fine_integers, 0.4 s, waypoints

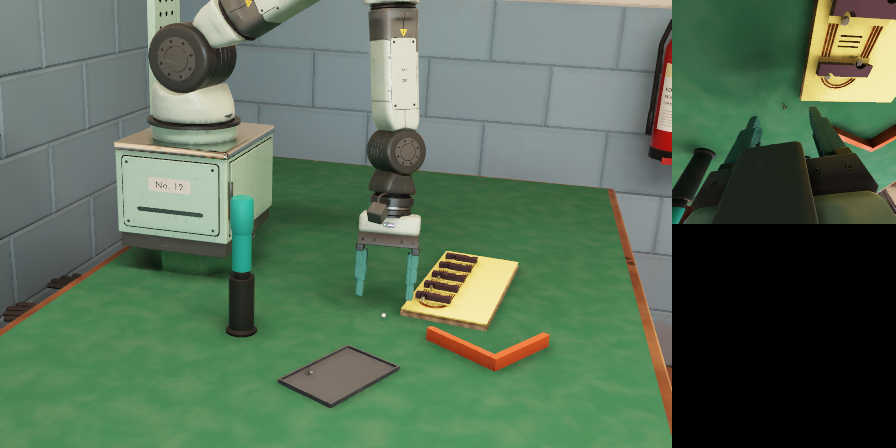R 378 -156 46, 1 -19 -98, 99 10 -1, 69. Camera 577 -1385 552, -21 93 -31, 97 24 4
37772,-15648,4620,20075,22253,-2028,6889

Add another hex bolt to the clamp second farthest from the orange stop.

37971,-15971,2267,18886,25071,-47,5491
